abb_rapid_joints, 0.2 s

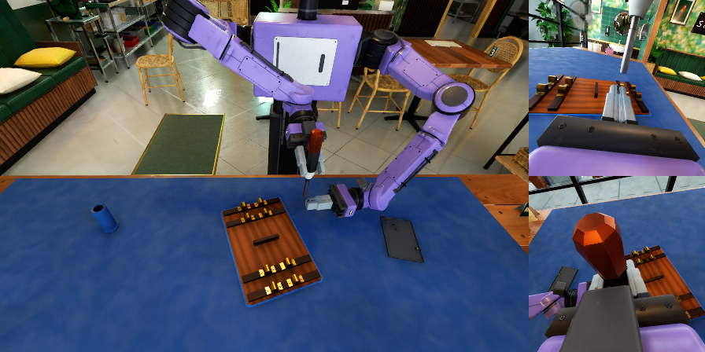R joints 117 16 57 121 12 77 -86, 513 30 232, 83 22 -51, 26 -97 0, 35. L joints 77 41 52 88 67 -58 34, 498 47 86, 25 -97 0, -97 -25 1, 3. Torso joints 748. Base. Camera 989 -58 634, -74 -5 -68, -9 100 2
T_ROB_R: MoveAbsJ [117.0,15.6,57.2,121.2,12.3,77.2,-86.3], vmax, fine, tool0;
T_ROB_R: g_MoveTo 35.1;
T_ROB_L: MoveAbsJ [76.8,41.1,51.9,87.8,66.8,-58.1,33.8], vmax, fine, tool0;
T_ROB_L: g_MoveTo 2.6;
Set_torso [748.0];
Set_base [0.0,0.0,0.0];

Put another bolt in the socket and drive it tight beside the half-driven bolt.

T_ROB_R: MoveAbsJ [117.1,15.6,57.2,121.3,12.3,77.3,-86.3], vmax, fine, tool0;
T_ROB_R: g_MoveTo 26.1;
T_ROB_L: MoveAbsJ [76.4,39.4,52.8,87.2,67.5,-56.5,32.7], vmax, fine, tool0;
T_ROB_L: g_MoveTo 5.4;
